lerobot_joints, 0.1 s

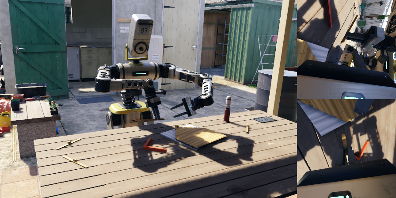R joints 89 24 -96 124 -118 80 11, 377 -4 139, 36 16 -92, 93 0 37, 10. L joints 81 39 -94 76 -30 84 -25, 417 85 174, -53 -73 -44, -47 -19 87, 39. Torso joints 369. Base. Camera 1764 -756 666, -87 43 -25, 44 90 3
{"right_j1.pos": 88.7, "right_j2.pos": 23.9, "right_j3.pos": -95.6, "right_j4.pos": 123.5, "right_j5.pos": -117.6, "right_j6.pos": 80.2, "right_j7.pos": 10.7, "right_grip.pos": 9, "left_j1.pos": 81.0, "left_j2.pos": 38.9, "left_j3.pos": -94.0, "left_j4.pos": 75.8, "left_j5.pos": -30.0, "left_j6.pos": 83.7, "left_j7.pos": -24.7, "left_grip.pos": 36, "t1.pos": 369.1, "forward.pos": 0.0, "left.pos": 0.0, "turn_left.pos": 0.0}

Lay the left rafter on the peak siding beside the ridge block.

{"right_j1.pos": 89.3, "right_j2.pos": 17.9, "right_j3.pos": -95.9, "right_j4.pos": 121.8, "right_j5.pos": -119.2, "right_j6.pos": 76.3, "right_j7.pos": 0.3, "right_grip.pos": 0, "left_j1.pos": 81.0, "left_j2.pos": 38.9, "left_j3.pos": -94.0, "left_j4.pos": 75.9, "left_j5.pos": -30.0, "left_j6.pos": 83.6, "left_j7.pos": -24.7, "left_grip.pos": 36, "t1.pos": 369.2, "forward.pos": -0.2, "left.pos": 0.0, "turn_left.pos": 0.0}
